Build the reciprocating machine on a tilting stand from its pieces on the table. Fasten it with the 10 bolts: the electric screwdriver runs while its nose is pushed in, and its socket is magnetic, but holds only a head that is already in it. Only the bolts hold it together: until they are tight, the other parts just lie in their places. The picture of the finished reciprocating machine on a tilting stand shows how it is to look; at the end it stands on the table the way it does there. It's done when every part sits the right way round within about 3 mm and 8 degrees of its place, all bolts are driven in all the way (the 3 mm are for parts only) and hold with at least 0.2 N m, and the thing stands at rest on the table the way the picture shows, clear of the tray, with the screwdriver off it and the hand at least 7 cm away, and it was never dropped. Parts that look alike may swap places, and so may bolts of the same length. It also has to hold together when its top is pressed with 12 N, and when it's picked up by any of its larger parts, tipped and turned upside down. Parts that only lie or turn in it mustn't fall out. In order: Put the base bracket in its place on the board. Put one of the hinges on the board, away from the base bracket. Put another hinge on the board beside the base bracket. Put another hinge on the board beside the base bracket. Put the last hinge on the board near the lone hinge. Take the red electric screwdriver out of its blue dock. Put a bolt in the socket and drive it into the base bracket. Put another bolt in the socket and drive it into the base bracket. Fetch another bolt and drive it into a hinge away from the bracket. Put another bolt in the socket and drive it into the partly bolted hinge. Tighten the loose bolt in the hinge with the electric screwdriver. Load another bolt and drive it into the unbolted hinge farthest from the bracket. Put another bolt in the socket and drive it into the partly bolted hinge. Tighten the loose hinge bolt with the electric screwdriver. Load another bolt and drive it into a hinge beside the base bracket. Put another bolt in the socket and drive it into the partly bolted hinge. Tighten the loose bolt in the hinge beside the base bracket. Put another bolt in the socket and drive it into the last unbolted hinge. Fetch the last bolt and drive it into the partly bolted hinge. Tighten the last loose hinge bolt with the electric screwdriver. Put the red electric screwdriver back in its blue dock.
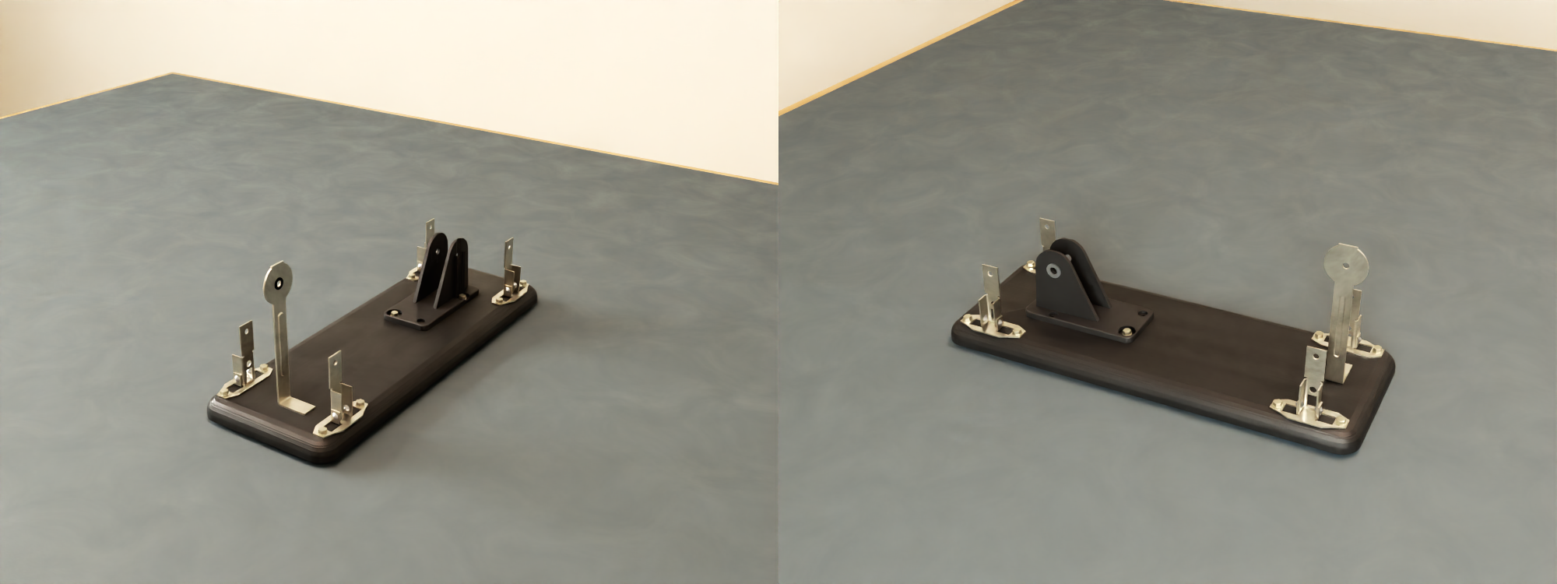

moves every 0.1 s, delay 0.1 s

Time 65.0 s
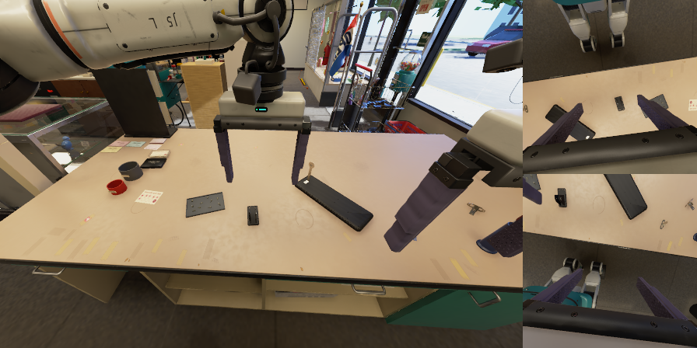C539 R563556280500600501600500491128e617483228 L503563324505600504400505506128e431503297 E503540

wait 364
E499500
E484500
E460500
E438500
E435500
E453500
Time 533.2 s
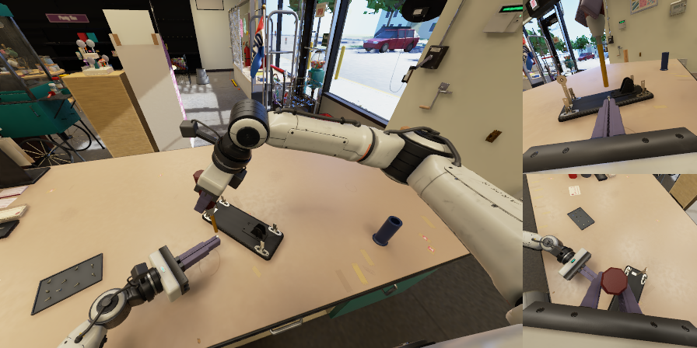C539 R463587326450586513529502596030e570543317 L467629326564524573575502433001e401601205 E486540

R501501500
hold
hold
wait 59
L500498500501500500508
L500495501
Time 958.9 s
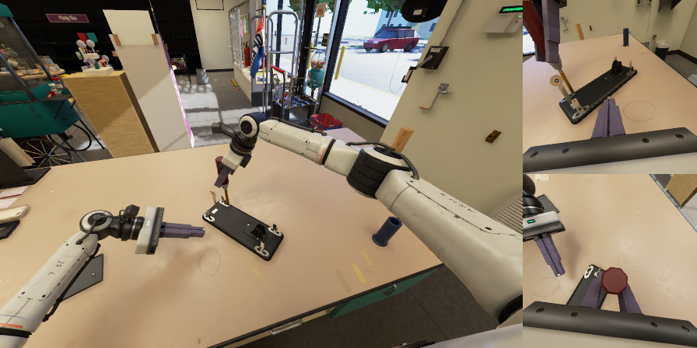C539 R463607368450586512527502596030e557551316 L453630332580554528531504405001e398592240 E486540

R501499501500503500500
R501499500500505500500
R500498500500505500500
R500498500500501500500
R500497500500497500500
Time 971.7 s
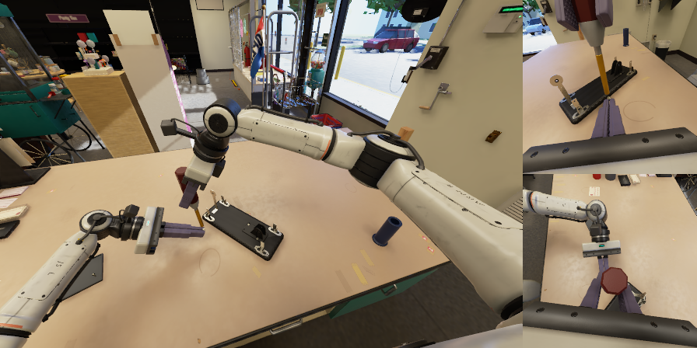C539 R450590331449586500503502600030e556545317 L453630332580554528531504405001e398592240 E486540

L498493501
L499494501
L499495501
L500497500
L500498500
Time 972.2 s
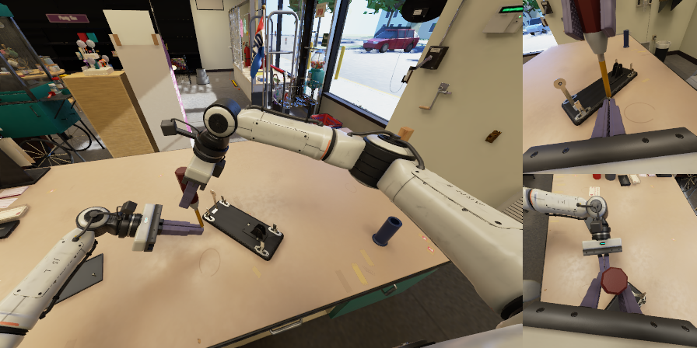C539 R450590331449586500503502600030e556545317 L453627333580554528531503405002e398591240 E486540

L500498499
L500497500
L500497500
L500496500
L500494500
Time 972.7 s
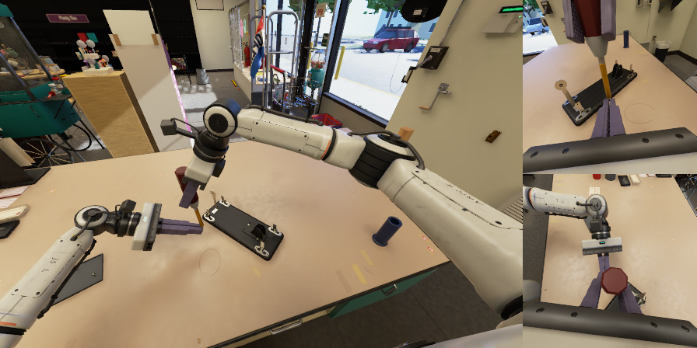C539 R449590331449586500503502600030e556545317 L453626333580554528531503405002e397590240 E486540

L501493501
L501493501
R501502499 L501494501501500495500
L501495501503500491500
L502496501504500489500
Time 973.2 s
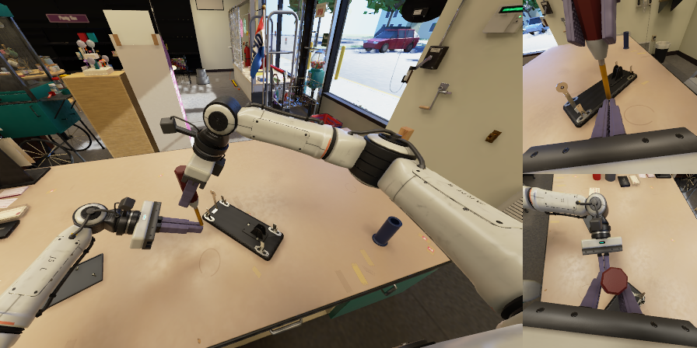C539 R449589331449586500503502600030e556545317 L453624333580553527531503405002e397590240 E486540

L502497501503500489500
L502498500503500490500
L502498500503500490500
L502497500503500489500
L502497500503500489500
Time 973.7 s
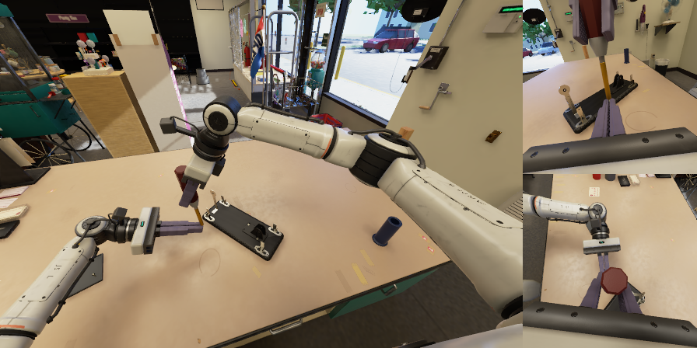C539 R450589331449586500503501600030e556545317 L454624333589535530531503405002e401594240 E486540

L502497500503500490500
L502497501503500490500
L502497501503500489500
L502497500502500489500
L502497500502500493500
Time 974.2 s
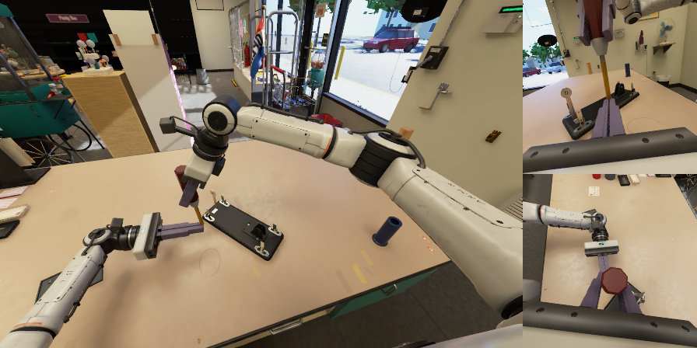C539 R450589331450586500503501600030e556544317 L455623333594516531531502405002e406596242 E486540

hold
L501499500500500499500
L501501500
L501502500
L500502500
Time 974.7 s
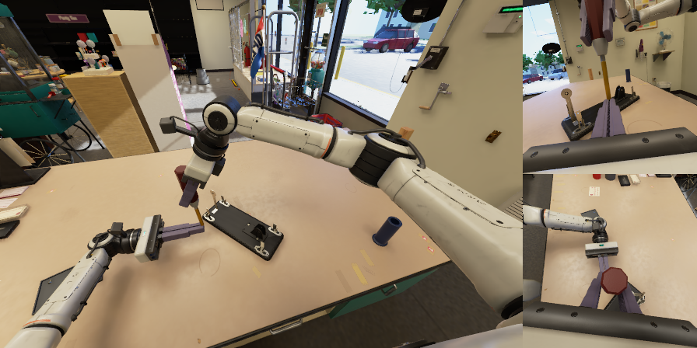C539 R450589331449586500503502600030e556544317 L456623333594510531532501405002e408597243 E486540

hold
L500501500
hold
hold
hold
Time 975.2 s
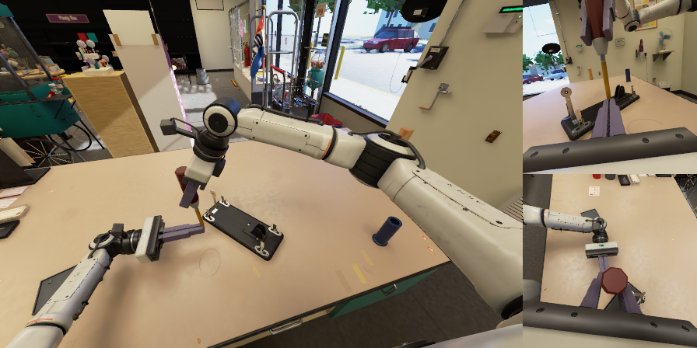C539 R450590331449586500503501600030e556545317 L456624333594510531531501405002e408596244 E486540

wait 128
L500500500500500500514
hold
hold
hold
hold
hold
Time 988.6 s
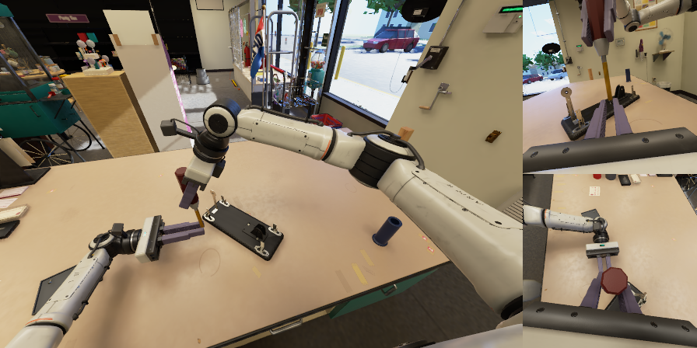C539 R450591331449586500503502600030e556545317 L456624334594510531531501405016e408596244 E486540

R502495500 L497502499
R505486500 L489507497
R513482498500498500500 L478510494503501504495
R528490493500494500500 L469508491507505513500
R540500490500492500500 L465505489511508520500
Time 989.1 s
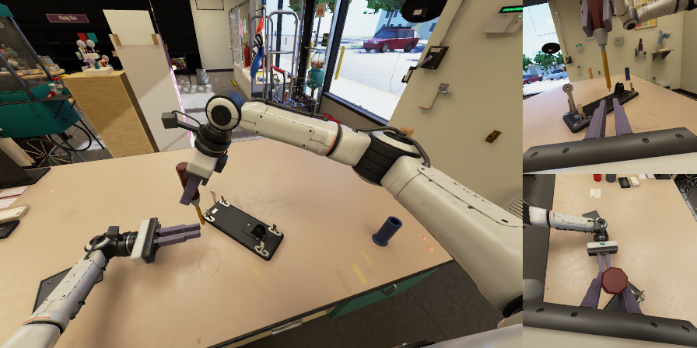C539 R451587331449586500503502600030e558543317 L452626333594510531531502405016e407595245 E486540

R546505489500492500500 L463504488513509523505
R546506488500492499500 L462503487513510524500
R545505488499492499500 L461502488513511524500
R545505489499492499500e540503489 L460502489512511523500
R543507490499492500500 L459502489511511523500
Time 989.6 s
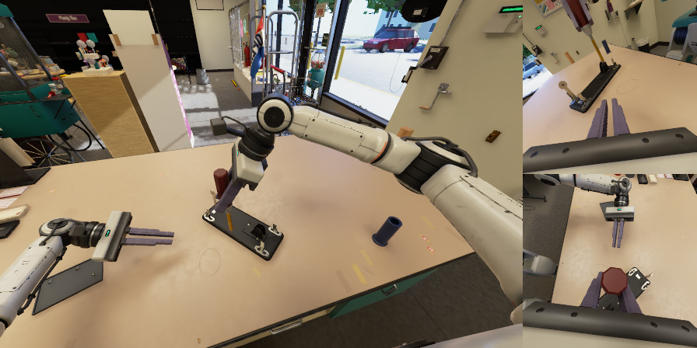C539 R476588325450586492487501599030e581548314 L429628326587545521505535406011e394585244 E486540

R536512491500493500500 L458501489510512523500
R522521495500495500500 L457500489510513523500
R509526498 L456501489509514524500
R503524499 L454501488507514524500
R501517499500500499500 L453500488506514523500
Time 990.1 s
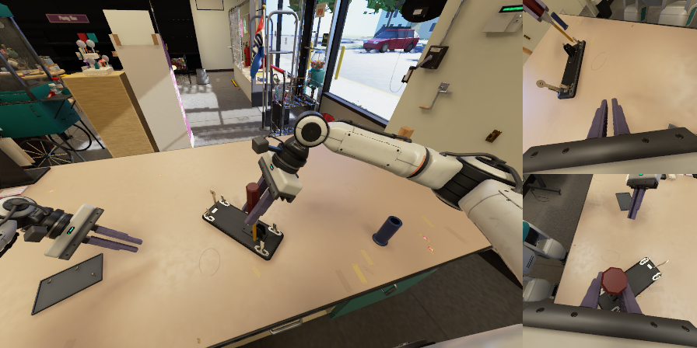C539 R492597321450586487477502597030e595552308 L405628320563576515464546418011e384575240 E486540

R500511499 L453499488506514523500
R500507500 L453499488504514523500
L451499487502515523500
L452498487501515522500
R500499500 L456498488500514520500
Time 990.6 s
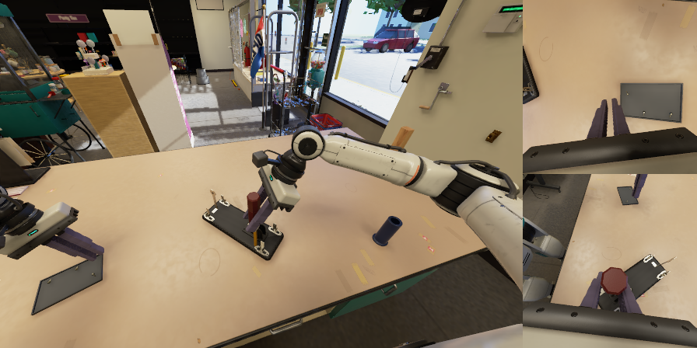C539 R492603321451586487477502597030e596555307 L378627313528596510427528438011e377566235 E486540

L463502491499511517500
L475512494499507511500
L486518497500504506500
L494517499e504508500
L499511500500500501500
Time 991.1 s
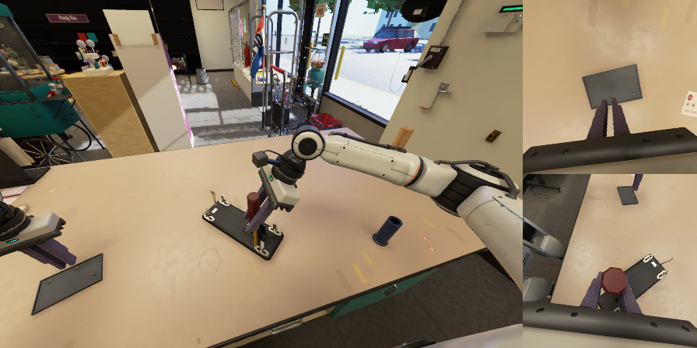C539 R492603321451586487477502597030e596555307 L362630309504600506412506452011e375563232 E486540

L501505500
hold
L500500500
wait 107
R501500500 L500503500
R501502500 L500508500500501500500
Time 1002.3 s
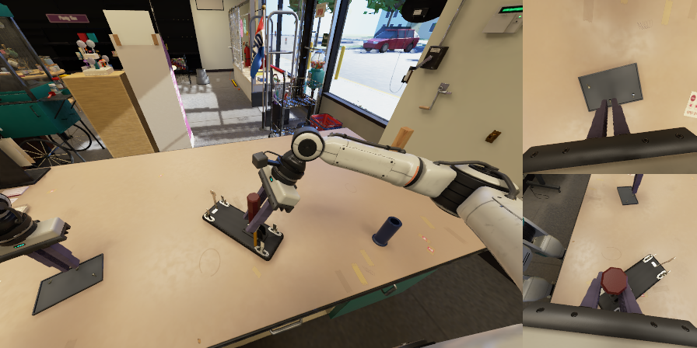C539 R492604321451586487477502597030e596555307 L361635309502600506412505453011e376566233 E486540

R501503500 L500510500500502500500
R501502500 L500510499
R500501500 L500507499500501500500
R500501500 L500504500
R500501500 L500503500
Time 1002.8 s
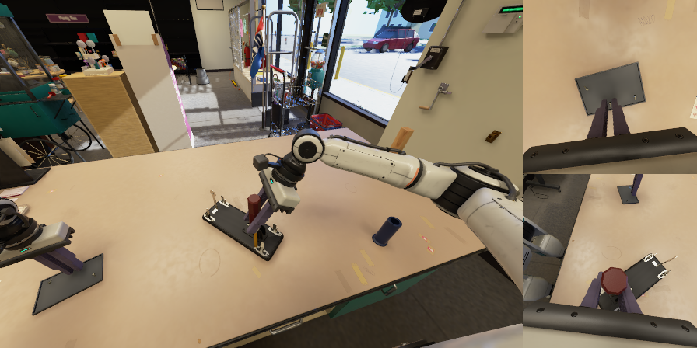C539 R493605321451586487477502597030e596555307 L361640309502600506411505455011e377567233 E486540

L500503500
L500502500
L500502500
R500499500 L500502500
hold
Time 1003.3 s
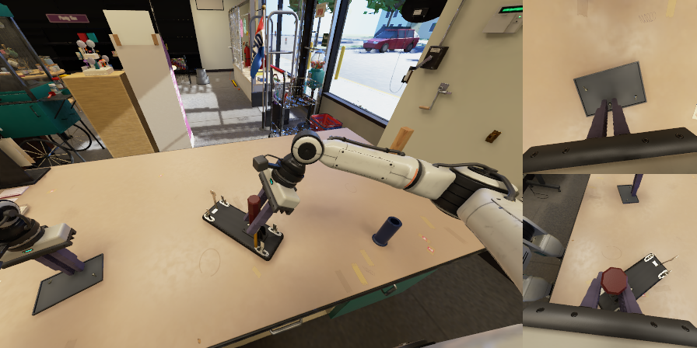C539 R492606321451586487477502597030e596556307 L361641309502600506411505455011e377568233 E486540

hold
L500500500500500500503
L500500500500500500503
R501499500 L500500500500500500489
hold
R500500500
hold
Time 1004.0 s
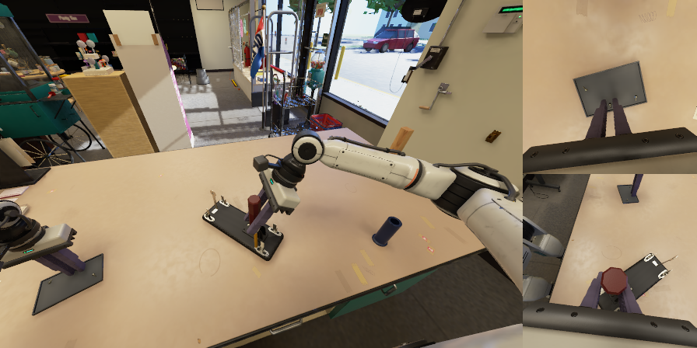C539 R493606321451586487477502597030e596556307 L361641309502600506411505455014e377568233 E486540

hold
hold
hold
R500500500
L501500499
R500501499 L502500496
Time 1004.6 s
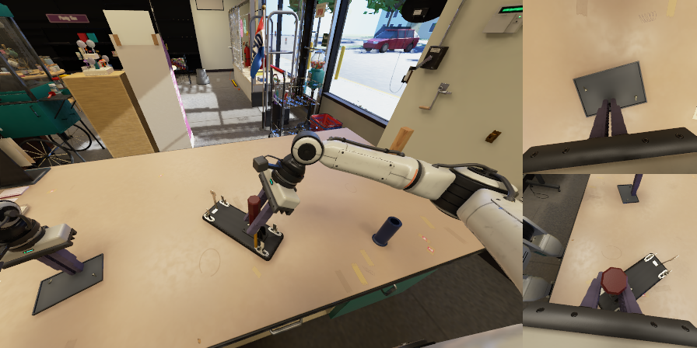C539 R493606321451586487477502597030e596556307 L361641309502600506411505455006e377568233 E486540

R500501500 L502500493
R500501500 L502500492
L501500492
L501499493
L501499494500500500515
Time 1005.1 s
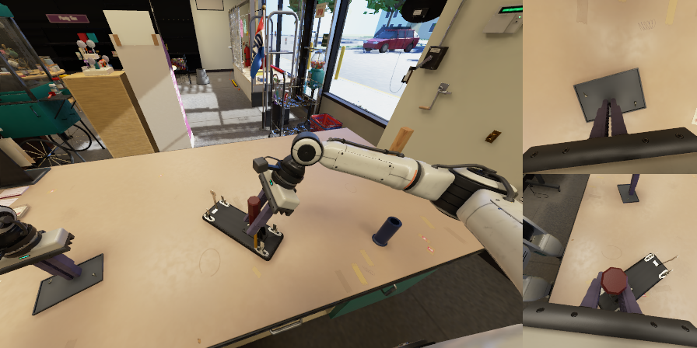C539 R492607321451586487477502597030e596556307 L362641305502600506411505455006e376567229 E486540

L501500497500500500505
hold
hold
hold
hold
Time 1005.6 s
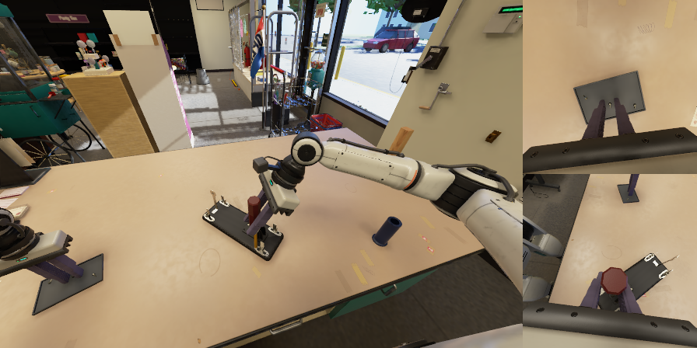C539 R492607321451586487477502597030e596556307 L362641304502600507411505455012e375567228 E486540

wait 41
R500501501 L500499500
L499494500
R501502500 L498489502501500500503
R501503500 L497488506502500501500
R500504500 L496490509503500502500
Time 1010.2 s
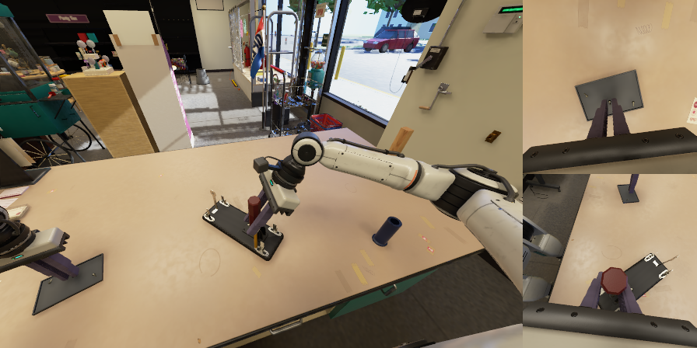C539 R493607321451586487477502597030e596556307 L362638305502600507411505455011e375566227 E486540

R500504500 L496493509
R500504500 L497495506502500501495
R500505500
L499500500
hold
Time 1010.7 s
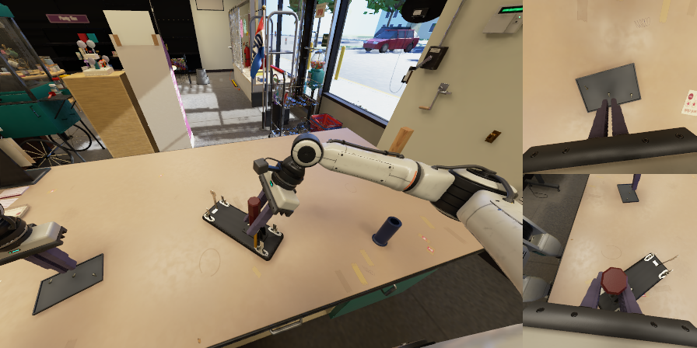C539 R492607321451586487477502597030e596557307 L360635308500599511411505455008e375565228 E486540

R500503499
hold
R502504499
hold
R500503500
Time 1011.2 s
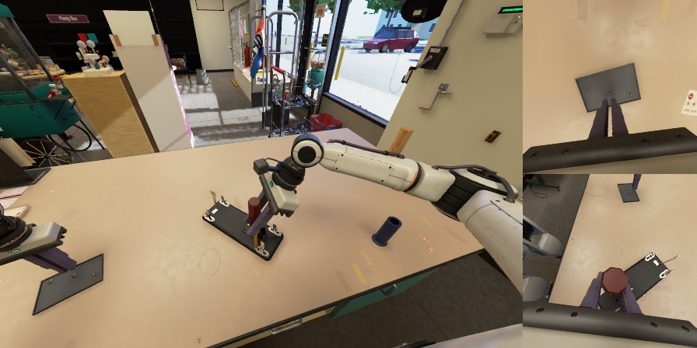C539 R493607321451586487477502597030e596557307 L360635308500599511411505455008e375565228 E486540

R500503501
hold
hold
hold
hold
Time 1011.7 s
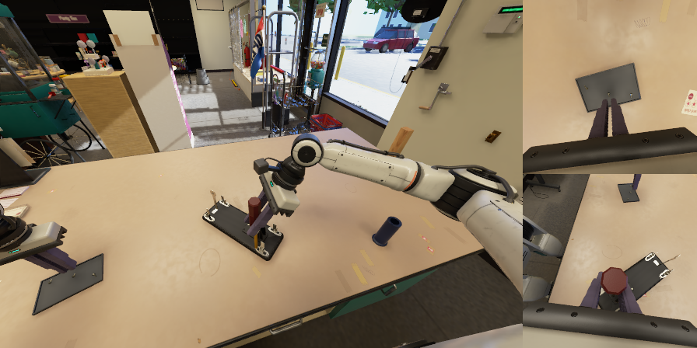C539 R493607321451586486477502597030e596557307 L360635308500599511411505455008e375565228 E486540

hold
R500503501
hold
hold
hold
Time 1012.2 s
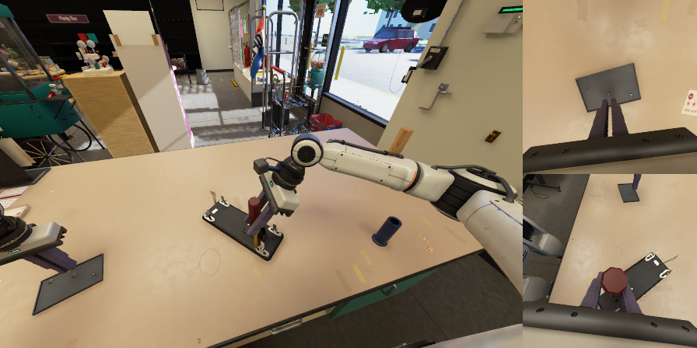C539 R493608321451586486477503597030e596557307 L360635308500599511411505455008e375565228 E486540

hold
hold
hold
hold
hold
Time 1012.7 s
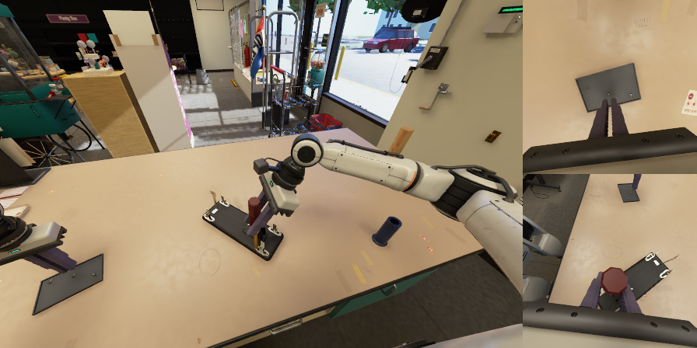C539 R493608321451586486477503597030e596557307 L360635308500599511411505455008e375565228 E486540

hold
hold
hold
R500501501
R500500501
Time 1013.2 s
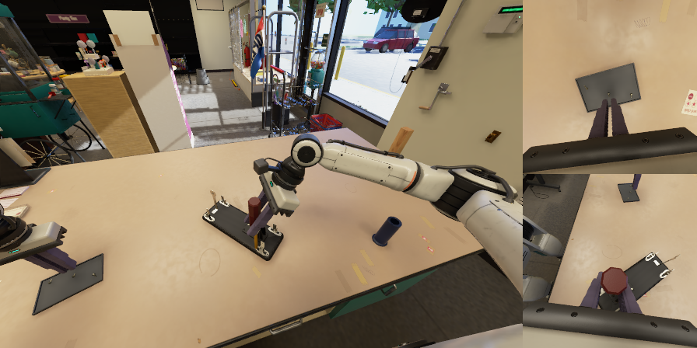C539 R493608321451586486477503597030e596557307 L360635308500599511411505455008e375565228 E486540

R500499500
hold
hold
hold
hold
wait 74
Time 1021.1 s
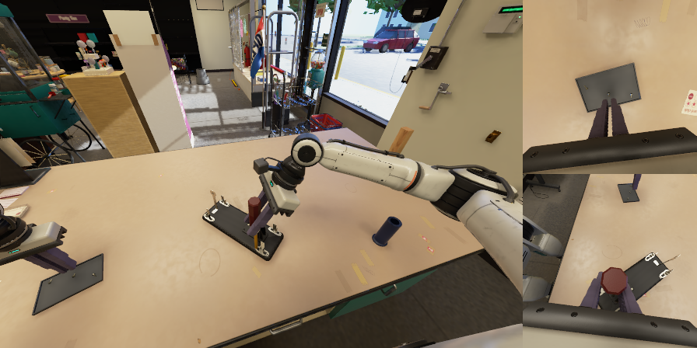C539 R493607321451586486477502597030e596557307 L360635308500599511411505455008e375565228 E486540

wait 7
L500501500
R500499501 L500506500
R500498501 L500510500
R500497501 L501511500500499500500
R500495501 L501509499
R500494500 L500506499
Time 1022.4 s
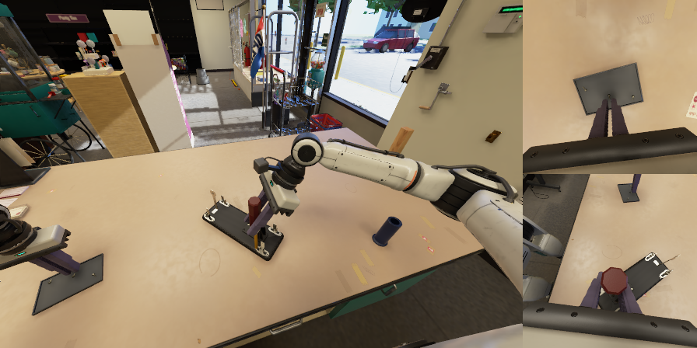C539 R493607321451586486477503597030e596557306 L360638308500599511411505455008e375566228 E486540

R500494500 L500504500
R500495499 L500504500
R500495500 L500503499
L500502499
L500502500
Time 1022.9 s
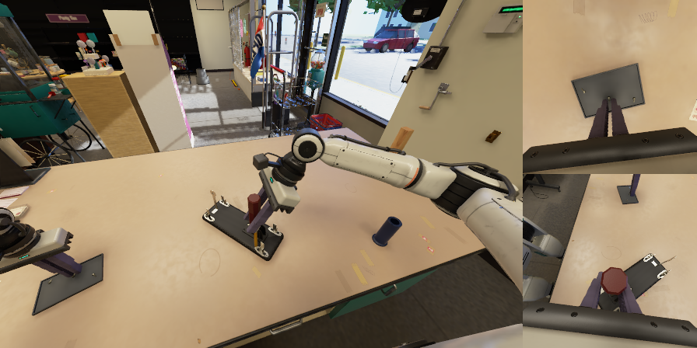C539 R493604321451586487477502597030e596555307 L360641308500599511411505455008e375567228 E486540

hold
L500502500500500500503
R500499500 L500502500500500500503
L500502500500500500492
L500502500
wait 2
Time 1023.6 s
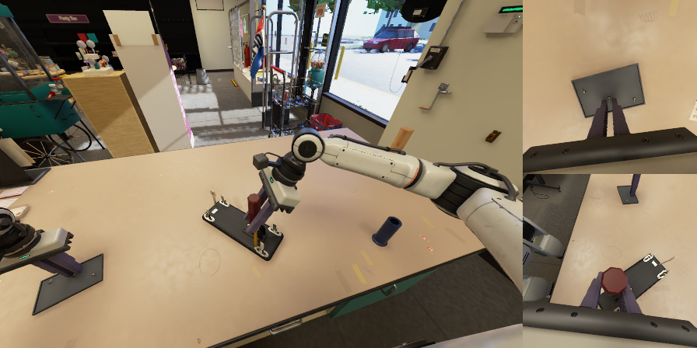C539 R493604321451586487477502597030e596555307 L360641308500599511411505454011e375567228 E486540

hold
hold
hold
hold
hold
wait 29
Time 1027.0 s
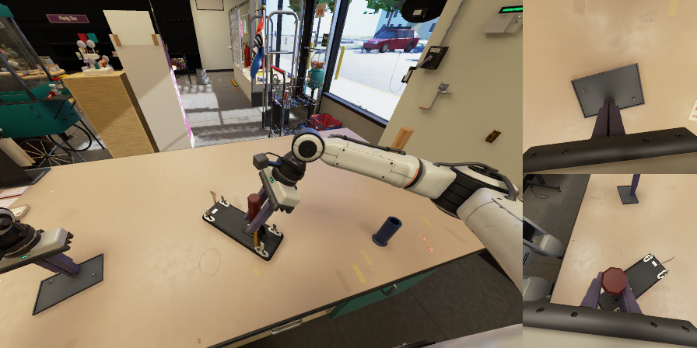C539 R493604321451586487477502597030e596555307 L360641308499599511411504454001e375567228 E486540

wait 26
R500495500 L502497501
R500486500 L504485501500499499500
R501478499 L513478502499496495500
R501475499e500487503 L532485504499492488500
R500477500 L548494506498488483500
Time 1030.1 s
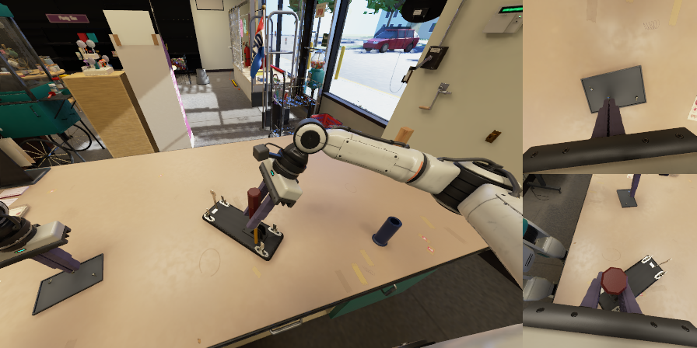C539 R493598321451586487477502597030e596553308 L365635309505599511414509450001e375566229 E486540

R500483500 L554499505497487482500
R500489500 L555499505496487481500
R500494500 L555498505496487480500e509516506
L555498505495487480500
L555498506494487481500
